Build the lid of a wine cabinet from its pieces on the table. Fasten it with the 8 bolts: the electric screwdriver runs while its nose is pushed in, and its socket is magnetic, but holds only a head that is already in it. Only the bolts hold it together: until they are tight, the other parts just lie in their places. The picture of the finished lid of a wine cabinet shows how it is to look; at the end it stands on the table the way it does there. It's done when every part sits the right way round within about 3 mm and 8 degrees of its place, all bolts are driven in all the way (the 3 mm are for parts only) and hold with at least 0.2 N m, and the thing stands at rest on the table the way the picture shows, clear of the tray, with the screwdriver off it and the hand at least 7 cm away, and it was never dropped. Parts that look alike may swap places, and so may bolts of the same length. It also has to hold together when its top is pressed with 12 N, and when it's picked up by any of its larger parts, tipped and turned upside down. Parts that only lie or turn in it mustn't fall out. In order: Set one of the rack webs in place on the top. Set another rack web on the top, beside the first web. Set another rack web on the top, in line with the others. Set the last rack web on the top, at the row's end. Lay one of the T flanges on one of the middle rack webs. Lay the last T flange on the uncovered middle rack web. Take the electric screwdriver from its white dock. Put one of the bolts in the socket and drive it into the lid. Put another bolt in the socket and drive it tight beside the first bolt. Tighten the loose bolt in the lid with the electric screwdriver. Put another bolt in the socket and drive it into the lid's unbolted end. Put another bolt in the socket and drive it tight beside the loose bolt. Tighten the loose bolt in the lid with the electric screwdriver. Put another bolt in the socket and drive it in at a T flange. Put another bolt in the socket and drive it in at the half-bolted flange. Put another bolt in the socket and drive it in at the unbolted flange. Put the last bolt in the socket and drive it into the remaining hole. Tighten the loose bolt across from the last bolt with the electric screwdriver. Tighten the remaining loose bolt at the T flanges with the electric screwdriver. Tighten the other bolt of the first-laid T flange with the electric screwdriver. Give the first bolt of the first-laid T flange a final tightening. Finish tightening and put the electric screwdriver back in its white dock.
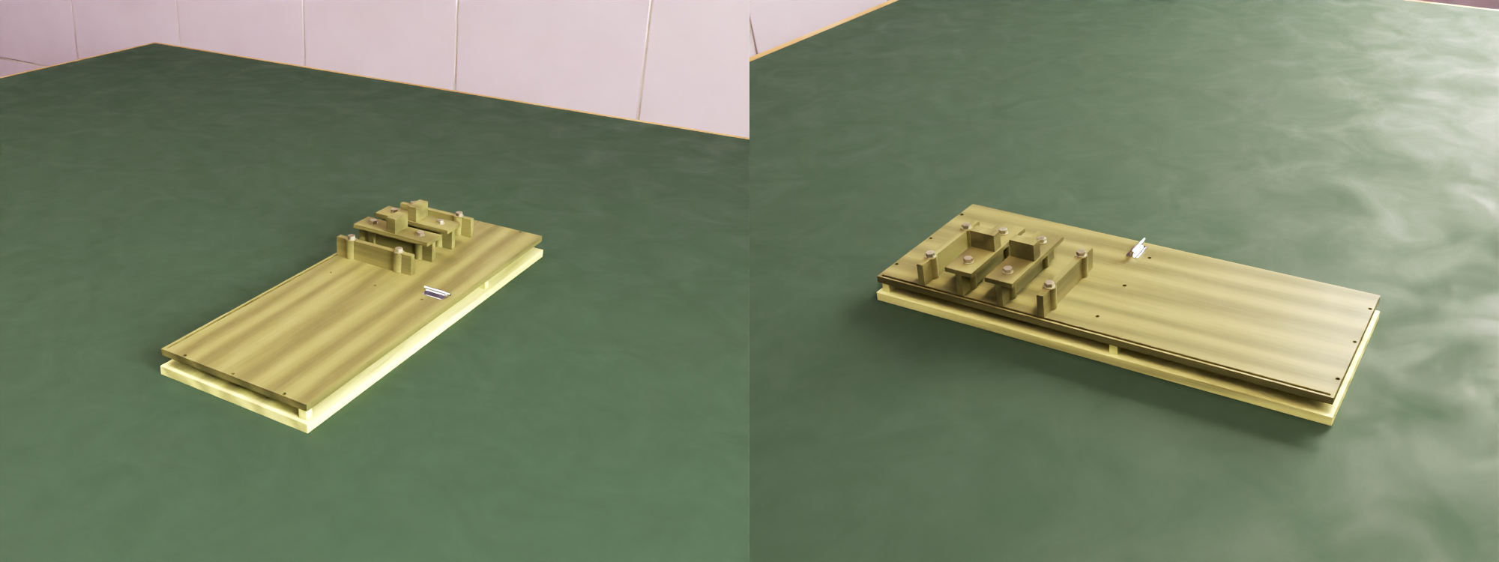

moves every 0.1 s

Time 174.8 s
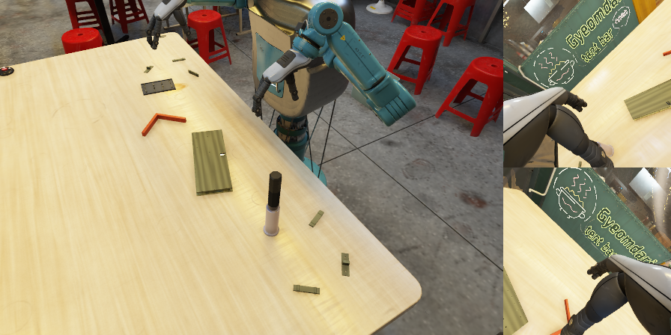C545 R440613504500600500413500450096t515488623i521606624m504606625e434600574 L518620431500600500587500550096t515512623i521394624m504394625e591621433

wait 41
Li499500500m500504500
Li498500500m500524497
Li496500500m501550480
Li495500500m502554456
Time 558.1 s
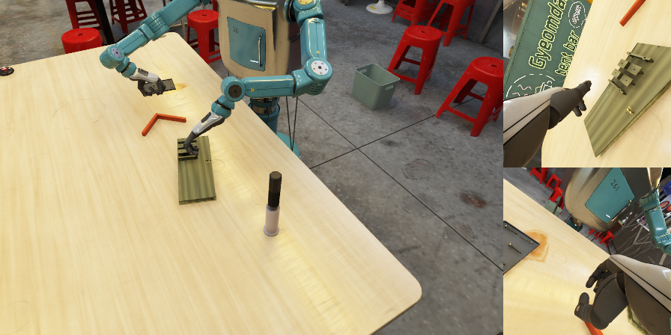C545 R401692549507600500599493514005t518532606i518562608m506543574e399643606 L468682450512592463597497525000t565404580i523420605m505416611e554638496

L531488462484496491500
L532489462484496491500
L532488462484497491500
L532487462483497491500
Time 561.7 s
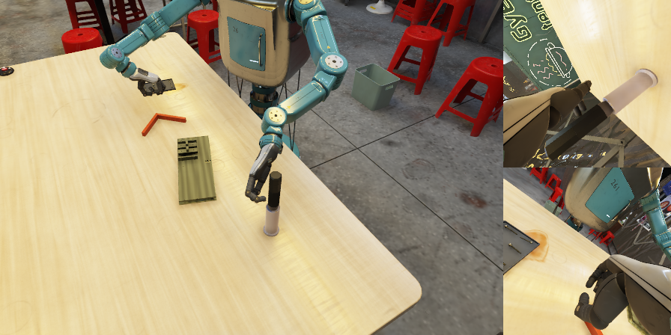C545 R401692549507600500599493514005t518532606i518562608m506543574e399643606 L521669394549532419587486547000t565404580i523420605m505416611e565634495

L519501484
L515501487
L513501490
L508501493
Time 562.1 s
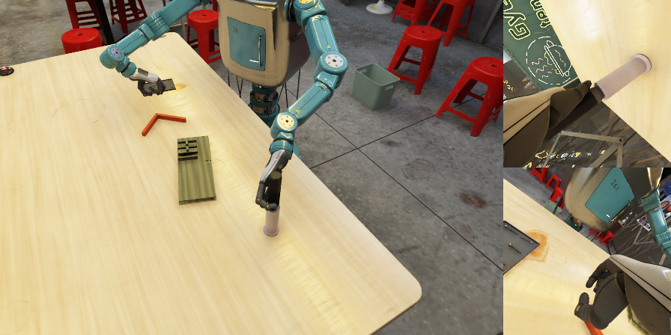C545 R401692549507600500599493514005t518532606i518562608m506543574e399643606 L526669389549532419587486547000t565404579i523420605m505416611e565633495

L505500496
hold
hold
Lt499501502
hold
hold
Lt500502503
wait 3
L504501498499499499500t499502503
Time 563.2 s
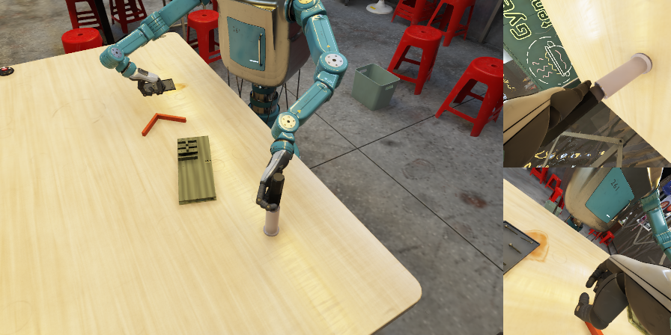C545 R401692549507600500599493514005t518532606i518562608m506543574e399643606 L526669388548533419587486547000t565404579i523420605m505416611e565633495

hold
hold
L504501498
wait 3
Lt501500501i499513493m500515492
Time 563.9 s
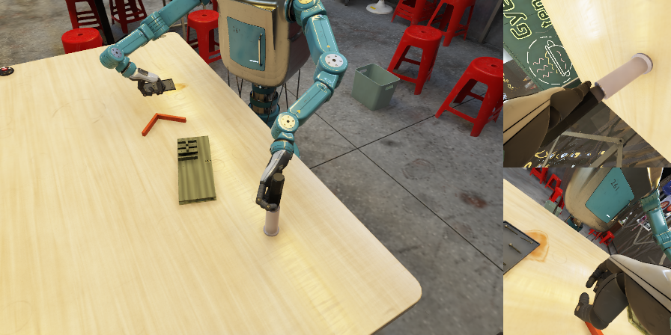C545 R401692549507600500599493514005t518532606i518562608m506543574e399643606 L526669388549532419587487547000t564404580i523420604m505417610e565633495

Lt501500500
Li500512492m500514492
Li500500501m500511490
Lm500510489
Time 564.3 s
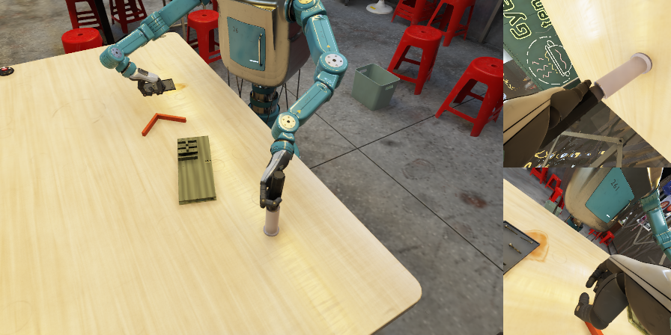C545 R401692549507600500599493514005t518532606i518562608m506543574e399643606 L527669388549532419587486547000t565404578i523431599m505436597e565633495

Lm500508489
Li500502498m500503496
Li500504498
Li500505497m500502497
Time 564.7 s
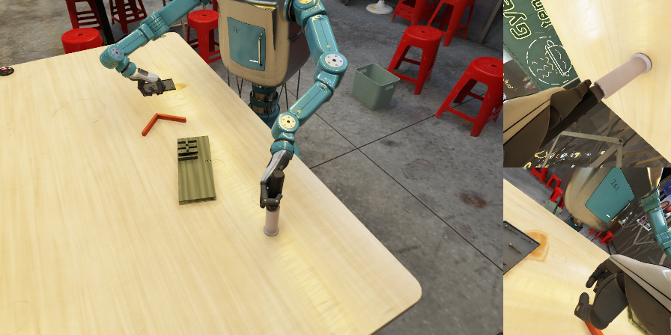C545 R401692549507600500599493514005t518532606i518562608m506543574e399643606 L527669388549533419587486547000t565403578i522433598m505441592e565633495

Li500505496m500503496
L503499498i500506495m500504495
L503493498i500506494m500504494
L504484499i500506494m500503494
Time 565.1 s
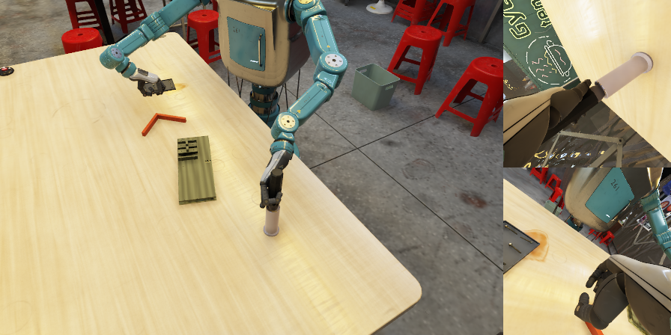C545 R401693548507600500599493514005t518532606i518562608m506543574e399643606 L527668388549532419587486547000t566404578i523439593m505445587e565633495

L504473500m500503495
L503466500i500504496m500503495
L501464500i500504496m500502495e507482497
L500464500i500504495m500502495
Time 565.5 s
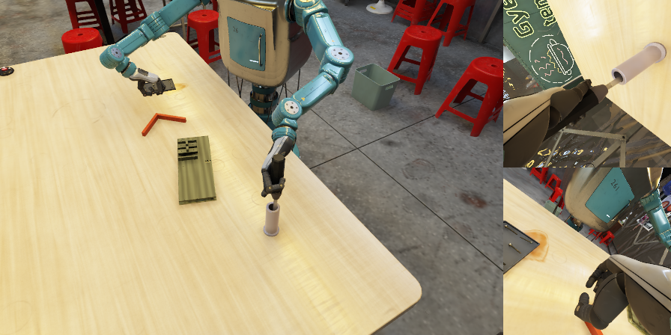C545 R401692548507600500599493514005t518532606i518562608m506543574e399643606 L527655388549532419587486547000t566404578i523443592m505448584e568627494

L501464500i499504495m500502495
L502465499i499504495m500502495
L502466499m500502495
L503468499i501504495m500502495
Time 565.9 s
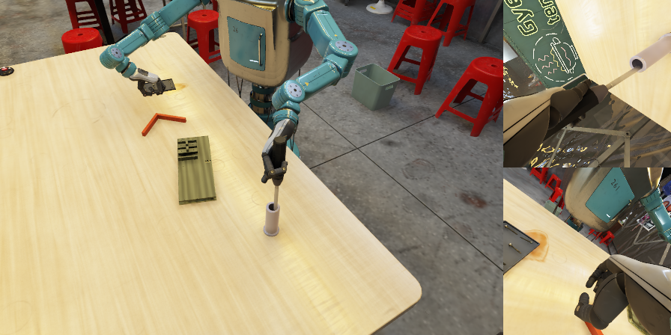C545 R401692548507600500599493514005t518532606i518562608m506543574e399643606 L527642388549532419587486547000t566403578i522446590m505451582e569621494

L503473499m500502494
L500480500i500503495
L499488501i500503495m500501494
Li500503495m500501494
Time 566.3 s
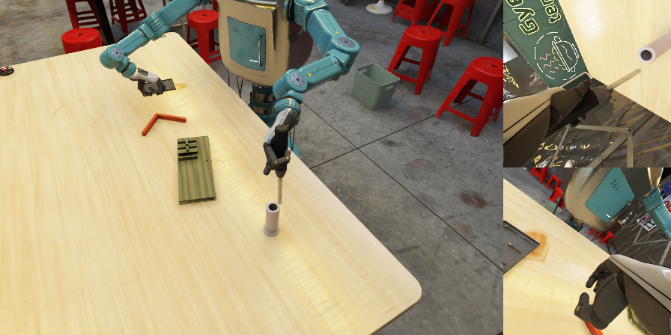C545 R401692548507600500599493514005t518532606i518562608m506543574e399643606 L528635388549531419587486547000t566404578i522449589m505454580e570619493

Li500503495m500501494
Li500503494m500501494
Li500503494m500501494
Li500503494m500501494
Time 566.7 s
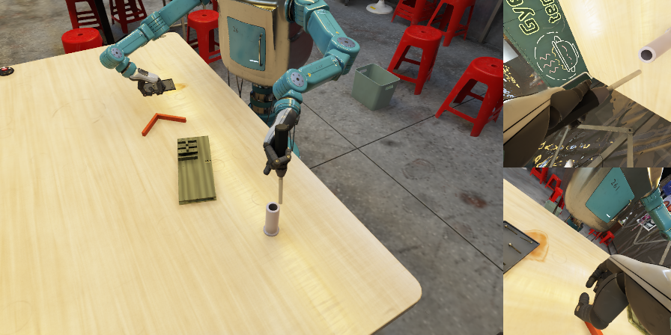C545 R401692548507600500599493514005t518532606i518562608m506543574e399643606 L528635388550531419587486548000t565404578i522452587m505457579e570619493

L500499500501500501500m500501493
Li500503494
Lm500500493
Li500502493m500500493
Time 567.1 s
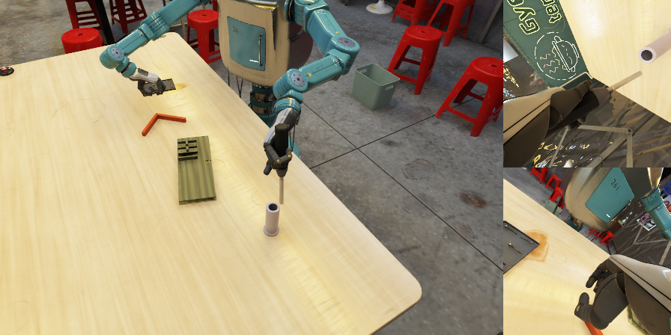C545 R401692548507600500599493514005t518532606i518562608m506543574e399643606 L528635388549532419587486548000t565404579i522454586m505459577e570618493

Li500502493m500500493
Li500502493
Li500502493m500500493
Li500502493m500500493
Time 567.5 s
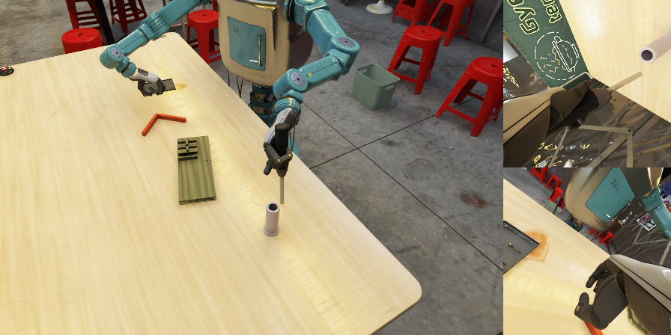C545 R401692548507600500599493514005t518532606i518562608m506543574e399643606 L528635388549532419587486548000t565404579i521456585m505460576e570618493

hold
Li500502493m500499493
Lm500499492
hold
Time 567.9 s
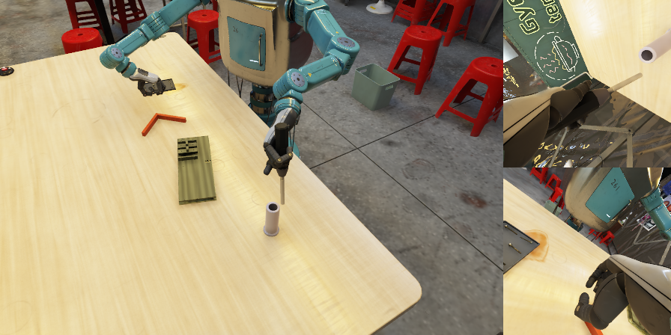C545 R401692548507600500599493514005t518532606i518562608m506543574e399643606 L528635388549532419587486548000t565404579i521457585m505461575e570618493

Li500502493m500499492
hold
Li500502493m500499492
Li500502492
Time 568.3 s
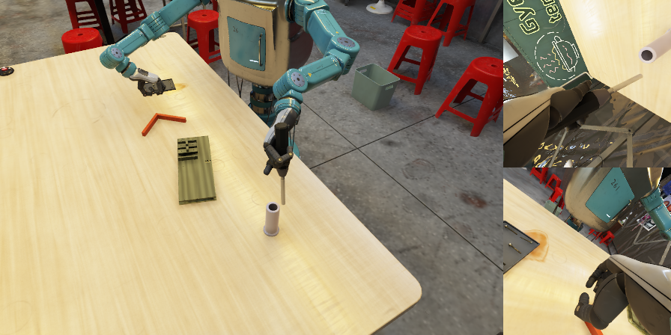C545 R401692548507600500599493514005t518532606i518562608m506543574e399643606 L528635388549532419587486548000t565404579i521459584m505462574e570618493

Lm500499492
B499501495
B497505482
Li500501492m500498492 B495510466
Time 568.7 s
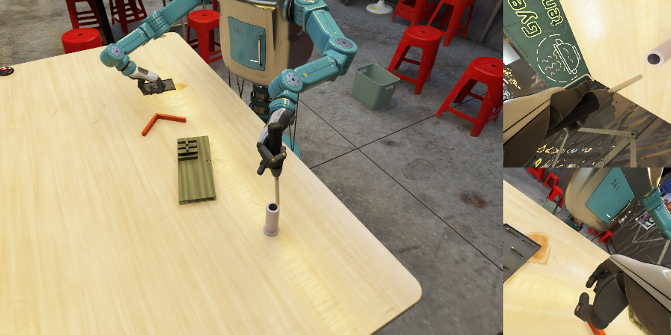C545 R400692552507600500599493511005t518532606i518562608m506543574e400643608 L521635387546532417589486544000t565404579i521460583m505463573e568618492

B492515451
B490518440
Lm500498492 B490519434
B490520434
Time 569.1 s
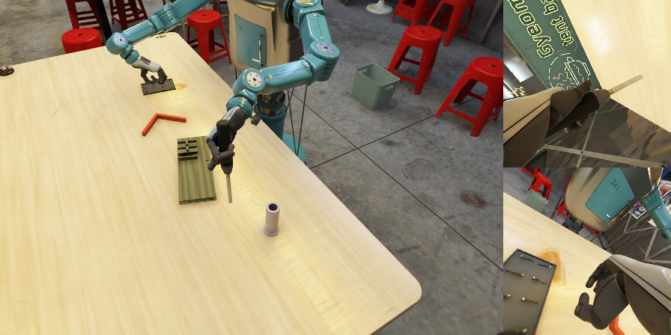C545 R399692573507600499599493492005t518532606i518562608m506543574e408643627 L487635389530532410595486527000t565404579i521460583m505464573e553618484

Li501501492 B490519438
B491516446
Lm500498492 B494511459
Li500501492 B497507475
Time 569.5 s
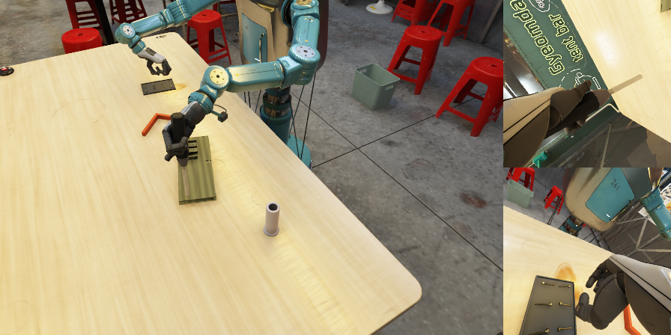C545 R400692590506600498597493477005t518532606i518562608m506543574e418643643 L460635395517532407598486513000t565404579i522460583m505464573e538618478

hold
Lm500498492
hold
hold
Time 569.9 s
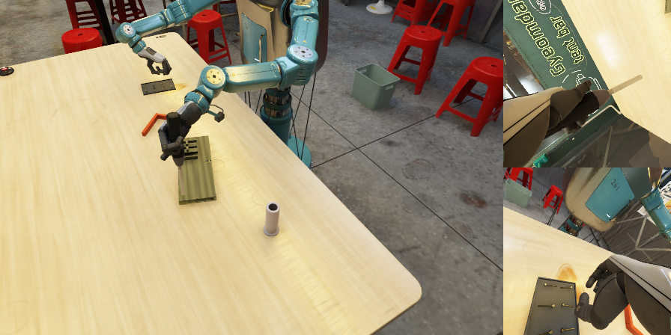C545 R400692591506600498597493477005t518532606i518562608m506543574e419643644 L459635395516532407598486512000t565404579i521461583m505464573e537618478

hold
hold
hold
L500499501
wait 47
Rt500501500i500498500
R500500499500501500500t500502499i500498499 L499492503501501500500
R499500498t500505498i501495498m500500498 L497484507502502500500
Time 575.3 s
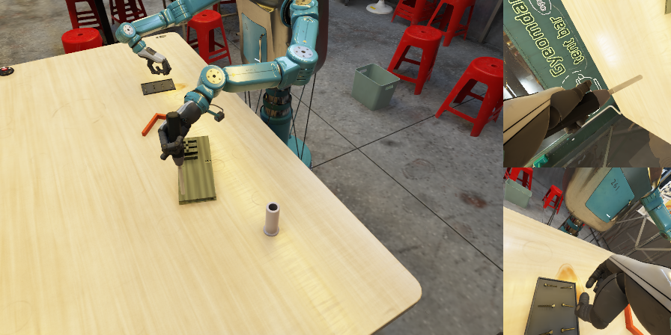C545 R400692590506600498597493476004t518533606i518561608m506543574e419643644 L459635395516532407598486512000t565404579i521461583m505464573e537618477

R498501498500503501500t500508496i501492496m500500497 L493481520503504500500
R497501497500504501500i501494497m500500497 L488485535504505500500
R496501497501505501500t500497502i500503502m500500502 L485491545505505500500
R496500496501505501500i499505503m500500502 L483496550505505500500m500498492
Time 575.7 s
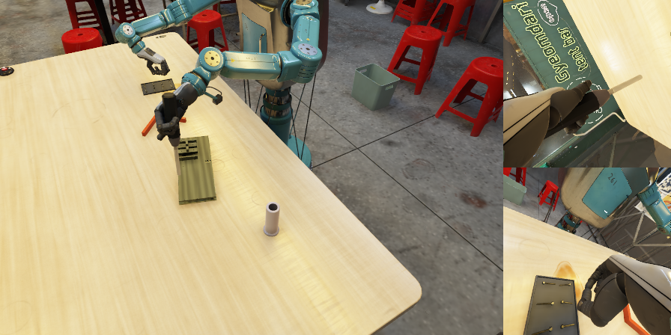C545 R399693589505600498596494472000t518539604i519556605m506543571e419643644 L454629408510536407599486505000t565404579i521461583m505464573e539616477

R497500496501505501500m500500502 L482500552504504499500
R497501496500506501500m500500501 L482500554504504499500i500501492
R497501496500506502500 L482502554504504500500e493499501
R497501497501505502500t500499500 L483504554504504500500m500498492
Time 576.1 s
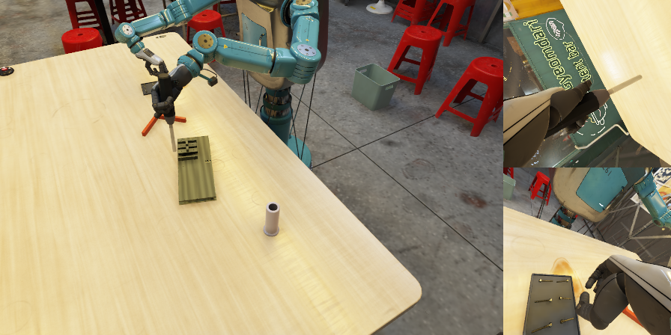C545 R398693587503600499593496464002t518534606i518560608m506543574e419643644 L446629429504540409599485498000t565404579i521461582m505465572e538617477

R497501496501505501500 L483505554503504500500
R498501496500505501500 L482505553503503499500
R497501496500505501500 L481505552504503499500
R496501496500505501500 L482505551504503500500m500498492
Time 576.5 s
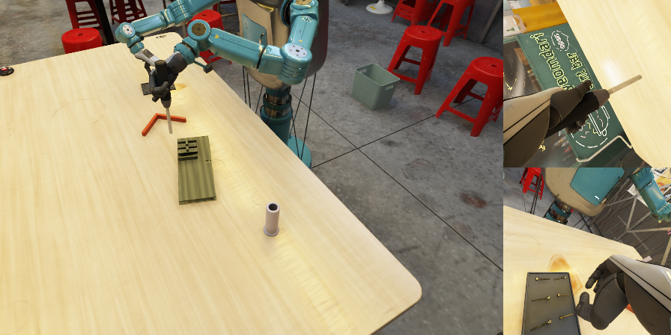C545 R396694586502600499590498457003t518534606i518560608m506543574e420643644 L439631451499544410598484492000t565404579i521461582m505465572e531618479

R497501496501505501500 L483506551503503500500e476501506
R497501496501505501500 L483505551503503499500
R497501496500504501500 L482504551503503499500i500501492
R497500497500503501500 L482504551503503500500
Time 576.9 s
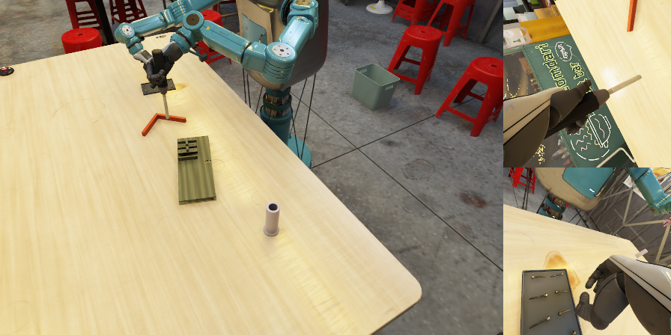C545 R395694584500600500587500451003t518534606i518560608m506543574e419643643 L431634472495547412598484487000t565404579i521461582m505465572e520619482

R499500498 L483504550503503500500m500498492
L483503550503503500500
R500500500 L484502548503503500500e470499518
L485502545m500498491
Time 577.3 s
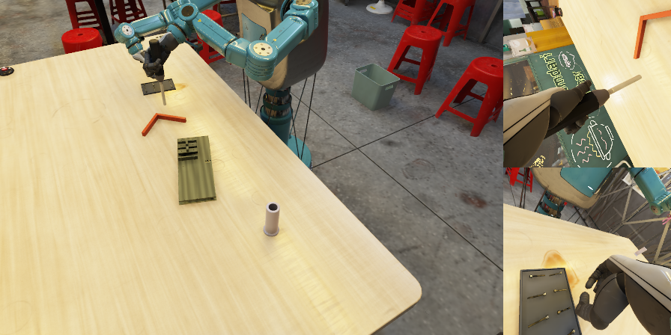C545 R394694584500600500587500450003t518534606i518560608m506543574e420643642 L424636493492550414597485482000t565404579i521462582m505465572e507621488

L488500537502502500500
L490501530
L492500521502501499500i501501492
L494500516501501499500
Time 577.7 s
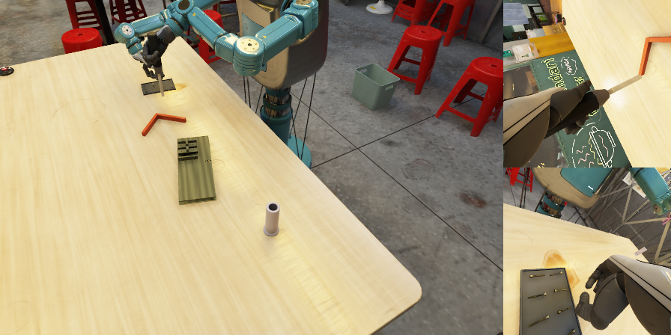C545 R394694584500600500587500450003t518534606i518560608m506543574e420643642 L419636506490551415597485480000t565404579i521462581m505465571e499621495

L497499510501501500500
L499499504i500501492
hold
hold
hold
